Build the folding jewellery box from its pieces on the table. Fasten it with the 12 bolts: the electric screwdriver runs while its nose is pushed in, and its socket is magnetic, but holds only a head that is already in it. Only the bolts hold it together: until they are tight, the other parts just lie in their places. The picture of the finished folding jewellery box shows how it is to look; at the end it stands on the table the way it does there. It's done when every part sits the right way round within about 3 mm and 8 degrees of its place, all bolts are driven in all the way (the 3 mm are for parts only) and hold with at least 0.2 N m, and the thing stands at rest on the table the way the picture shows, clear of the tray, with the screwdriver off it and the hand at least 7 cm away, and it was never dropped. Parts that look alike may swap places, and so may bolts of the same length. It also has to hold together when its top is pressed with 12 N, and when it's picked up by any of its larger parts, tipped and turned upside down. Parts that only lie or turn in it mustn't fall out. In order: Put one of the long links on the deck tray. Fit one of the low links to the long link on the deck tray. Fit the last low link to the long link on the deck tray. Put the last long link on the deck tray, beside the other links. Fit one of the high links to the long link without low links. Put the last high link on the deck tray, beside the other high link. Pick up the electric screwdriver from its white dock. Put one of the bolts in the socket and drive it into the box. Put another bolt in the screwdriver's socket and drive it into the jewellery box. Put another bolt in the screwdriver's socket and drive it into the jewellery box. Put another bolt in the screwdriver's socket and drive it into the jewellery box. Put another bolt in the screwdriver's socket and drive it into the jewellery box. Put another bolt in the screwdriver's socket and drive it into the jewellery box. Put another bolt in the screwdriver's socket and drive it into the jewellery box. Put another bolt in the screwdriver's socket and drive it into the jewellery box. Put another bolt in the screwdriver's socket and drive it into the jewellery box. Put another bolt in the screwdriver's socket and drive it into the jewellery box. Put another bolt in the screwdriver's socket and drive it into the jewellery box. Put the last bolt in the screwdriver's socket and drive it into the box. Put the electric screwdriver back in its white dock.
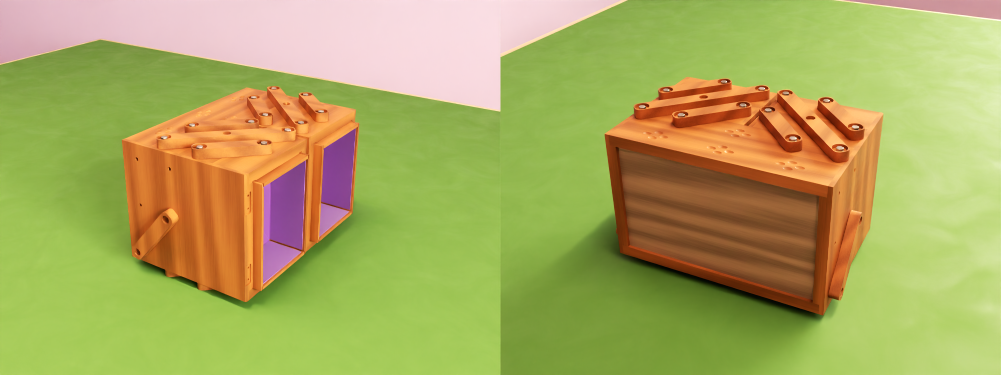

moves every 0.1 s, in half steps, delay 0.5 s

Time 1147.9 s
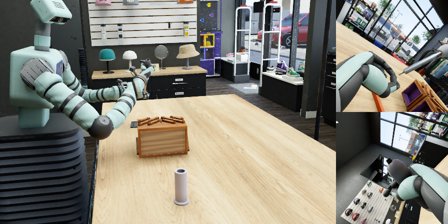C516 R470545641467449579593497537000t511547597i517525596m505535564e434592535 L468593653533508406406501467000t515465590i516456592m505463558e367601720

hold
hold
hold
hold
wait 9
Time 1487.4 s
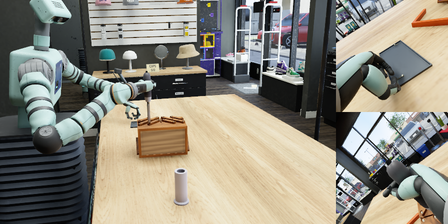C516 R479559583511496599599503490000t511548597i518524596m505536564e402588494 L450632684501594467400501498000t514470591i515451592m506463563e364578737

hold
hold
R500502498
hold
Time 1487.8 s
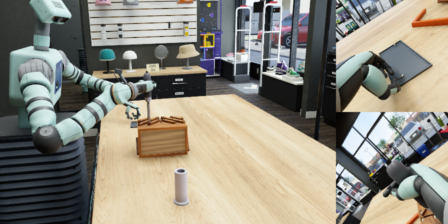C516 R479559583511496599599503490000t511548597i518524596m505536564e402588494 L450632684501594467400501498000t514470591i515451592m506463563e364578737

hold
R498502498
R498504498
hold
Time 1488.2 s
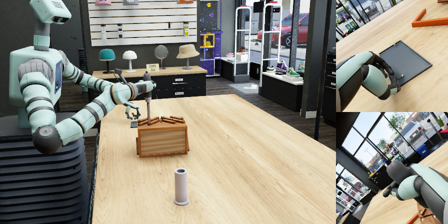C516 R479559583511496599599503490000t511548597i518524596m505536564e402588494 L450632684501594467400501498000t514470591i515451592m506463563e364578737

hold
hold
hold
hold
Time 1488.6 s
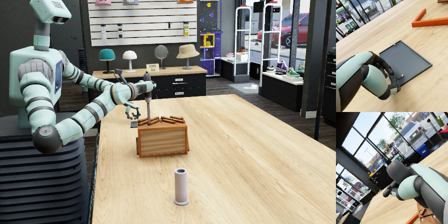C516 R479560583511496599599503490000t511548597i518524596m505536564e402588494 L450632684501594467400501498000t514470591i515451592m506463563e364578737

hold
hold
R500504500
hold
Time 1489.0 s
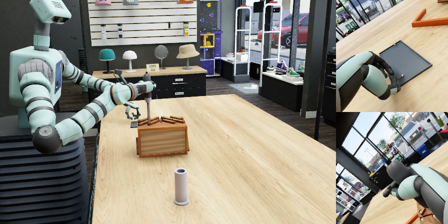C516 R479560583511496599599503490000t511548597i518524596m505536564e402588494 L450632684501594467400501498000t514470591i515451592m506463563e364578737

R498502498
hold
hold
R500502498
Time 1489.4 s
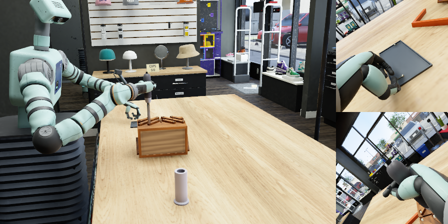C516 R479560583511496599599503490000t511548597i518524596m505536564e402588494 L450632684501594467400501498000t514470591i515451592m506463563e364578737

hold
hold
R498504498
hold
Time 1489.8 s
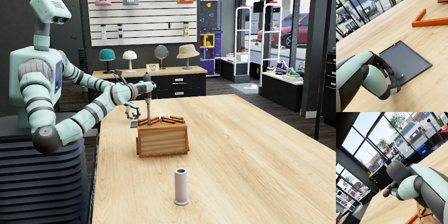C516 R479560583511496599599503490000t511548597i518524596m505536564e402588494 L450632684501594467400501498000t514470591i515451592m506463563e364578737

hold
hold
hold
hold
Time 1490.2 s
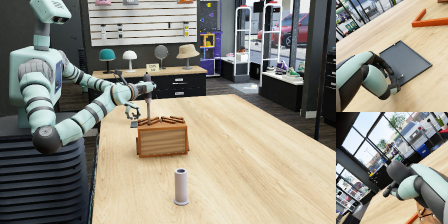C516 R479560583511496599599503490000t511548597i518524596m505536564e402588494 L450632684501594467400501498000t514470591i515451592m506463563e364578737

R500502500
R500504500
hold
Ri501493495
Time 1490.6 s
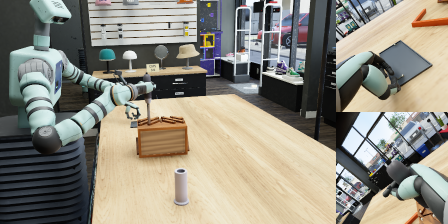C516 R479561583511496599599503490000t511548597i518524596m505536564e401588494 L450632684501594467400501498000t514470591i515451592m506463563e364578737

hold
hold
Ri502492494
hold
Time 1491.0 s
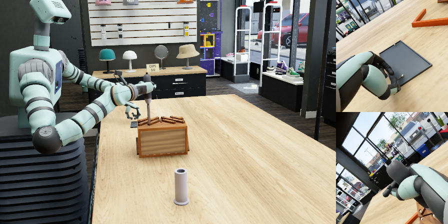C516 R479561583510496599599503490000t511547597i518524596m505535564e402588494 L450632684501594467400501498000t514470591i515451592m506463563e364578737

R498504498
Ri502493494
hold
R500502498
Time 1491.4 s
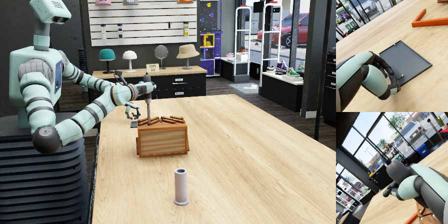C516 R479561583511496599599503490000t511547597i517525596m505535564e401588494 L450632684501594467400501498000t514470591i515451592m506463563e364578737

Ri501494496
R500504498
hold
Ri502493494
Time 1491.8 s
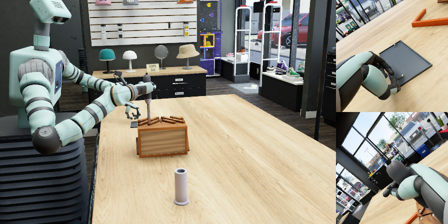C516 R479561583511496599599503490000t511547597i518524595m505535564e401588494 L450632684501594467400501498000t514470591i515451592m506463563e364578737

Ri502492494
hold
Ri501494496e496524515
hold
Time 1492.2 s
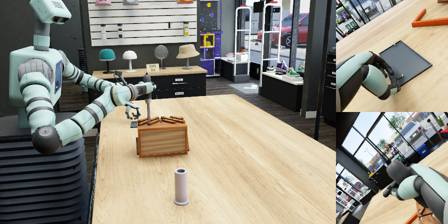C516 R479561583511496599599503490000t511547597i518524596m505535564e401588494 L450632684501594467400501498000t514470591i515451592m506463563e364578737

Ri501493495
Ri502492494
hold
hold
